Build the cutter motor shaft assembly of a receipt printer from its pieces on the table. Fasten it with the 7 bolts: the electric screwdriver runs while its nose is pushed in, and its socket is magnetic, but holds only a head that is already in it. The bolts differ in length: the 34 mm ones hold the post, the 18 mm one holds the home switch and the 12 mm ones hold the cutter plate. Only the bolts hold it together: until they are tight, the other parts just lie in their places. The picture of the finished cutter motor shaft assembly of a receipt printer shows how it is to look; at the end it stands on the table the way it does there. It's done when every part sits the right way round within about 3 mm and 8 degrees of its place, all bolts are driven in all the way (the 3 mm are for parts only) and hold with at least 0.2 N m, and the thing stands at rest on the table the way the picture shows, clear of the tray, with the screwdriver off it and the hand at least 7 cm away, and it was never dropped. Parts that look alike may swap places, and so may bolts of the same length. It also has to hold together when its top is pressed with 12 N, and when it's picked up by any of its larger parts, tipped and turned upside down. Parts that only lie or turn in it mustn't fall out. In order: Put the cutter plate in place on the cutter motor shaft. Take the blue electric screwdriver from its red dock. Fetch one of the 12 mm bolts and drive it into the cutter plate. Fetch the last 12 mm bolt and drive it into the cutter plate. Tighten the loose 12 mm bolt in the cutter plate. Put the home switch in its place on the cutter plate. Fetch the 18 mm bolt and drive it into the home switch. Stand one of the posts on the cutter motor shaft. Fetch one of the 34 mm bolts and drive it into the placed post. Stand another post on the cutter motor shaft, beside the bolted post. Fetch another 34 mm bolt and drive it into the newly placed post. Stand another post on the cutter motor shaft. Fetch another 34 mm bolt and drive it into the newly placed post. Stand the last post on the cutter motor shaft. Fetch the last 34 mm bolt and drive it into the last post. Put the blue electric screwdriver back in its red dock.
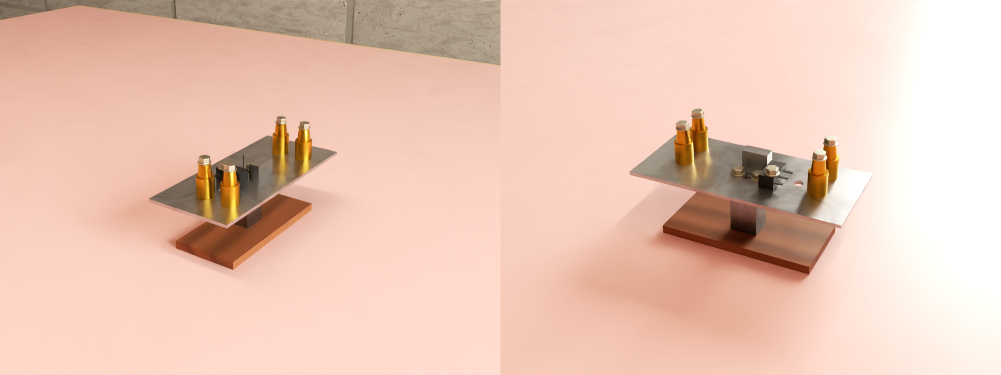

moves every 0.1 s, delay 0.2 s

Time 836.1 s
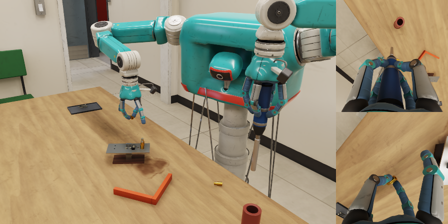C522 R463614518501600501424501435007t500491623i578500620m500512624r420500620e429548580 L549564409500600500434500425022t500515620i518500621m500480622r483500622e622513409

R525497456500491500500 Li463501470m501540467r538501469
R524497457499491500500 Li463501470m501540467r538501469
R523498457499491500500 Li463501470m501540467r538501469
R524499455499491500500 L501497501i463501470m501540467r538501469
R526499454500491500500 Li463501470m501540467r538501469
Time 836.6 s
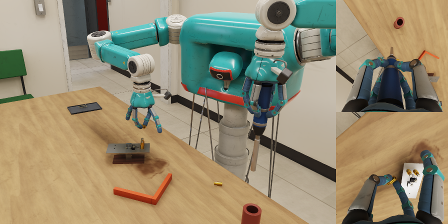C522 R476612493501600501436502423007t500491623i578500620m500512624r420500620e433553551 L549564409500600500434501425022t500515620i518500621m500480622r483500622e621512409

R527499454500491501500 Li463501470m501540467r538501469
R526498456499491500500 Li463501470m501540467r538501469
R525498457499491500500 Li463501470m501540467r538501469
R524500457499491500500 Li463501470m501540467r538501469
R523507459499491500500 Li463501470m501540467r538501469
